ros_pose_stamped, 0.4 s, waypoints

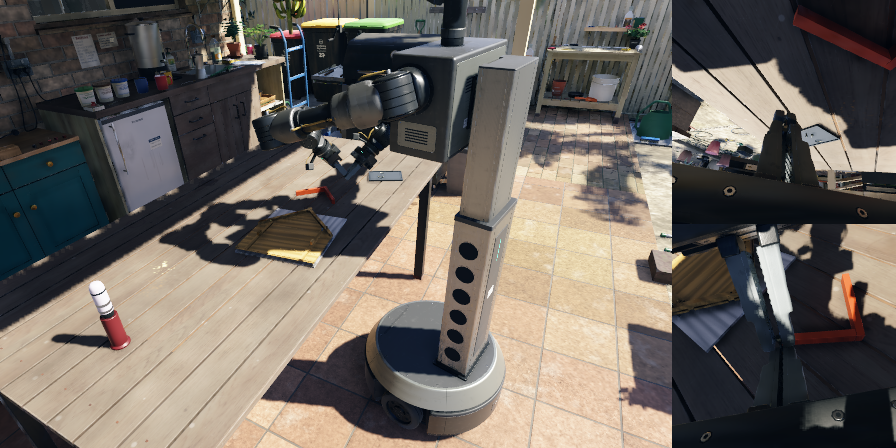R 443 -17 100, 33 70 -64, 90 -43 0, 2. L 451 -1 124, -25 -54 -80, 91 -42 0, 6. Base. Camera -474 1141 767, 56 -65 -51, -78 -63 -4
right_pose: {position: {x: 0.4426, y: -0.0173, z: 0.1002}, orientation: {x: -0.765, y: -0.482, z: -0.361, w: 0.228}}
right_gripper: {position: 0.0017}
left_pose: {position: {x: 0.4506, y: -0.0008, z: 0.1236}, orientation: {x: 0.800, y: 0.512, z: -0.265, w: 0.167}}
left_gripper: {position: 0.0061}
base: {forward: 0.0000, left: 0.0000, turn_left: 0.000}

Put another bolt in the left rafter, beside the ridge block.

right_pose: {position: {x: 0.4411, y: -0.0213, z: 0.1036}, orientation: {x: -0.764, y: -0.483, z: -0.361, w: 0.229}}
right_gripper: {position: 0.0087}
left_pose: {position: {x: 0.4506, y: 0.0028, z: 0.1262}, orientation: {x: 0.800, y: 0.512, z: -0.264, w: 0.167}}
left_gripper: {position: 0.0000}
